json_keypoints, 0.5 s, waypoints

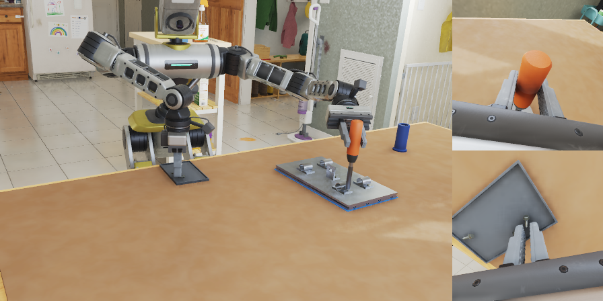R 529 -121 783, 0 0 -100, 96 -29 0, 9. L 769 271 920, 86 -31 -39, -34 -94 0, 30. Base. Camera 1709 -435 1285, -88 34 -34, 34 94 4
{"right": {"points": [528.8, -121.1, 903.4, 514.7, -116.8, 783.4, 542.7, -125.2, 783.4]}, "left": {"points": [665.2, 309.1, 966.6, 760.5, 248.0, 919.6, 777.4, 294.7, 919.6]}, "base": [0.0, 0.0, 0.000]}

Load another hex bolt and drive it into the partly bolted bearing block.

{"right": {"points": [529.3, -119.8, 893.7, 515.1, -115.5, 773.7, 543.5, -123.8, 773.7]}, "left": {"points": [665.4, 308.8, 950.3, 762.4, 252.4, 903.3, 775.9, 289.7, 903.3]}}
